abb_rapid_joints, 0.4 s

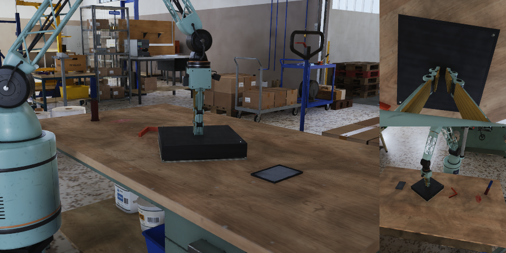R joints 67 32 117 1 31 7, 297 -611 86, 0 0 -100, -96 -28 0, 20. Torso joints 5. Base. Camera -1141 -808 419, 96 15 -22, 16 -99 0
MoveAbsJ [66.5,31.9,116.5,0.6,31.5,6.8], vmax, fine, tool0;
g_MoveTo 20.2;
Set_torso [4.8];
Set_base [0.0,0.0,0.0];

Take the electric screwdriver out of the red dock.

MoveAbsJ [64.8,28.8,116.9,0.5,33.9,8.5], vmax, fine, tool0;
g_MoveTo 52.3;
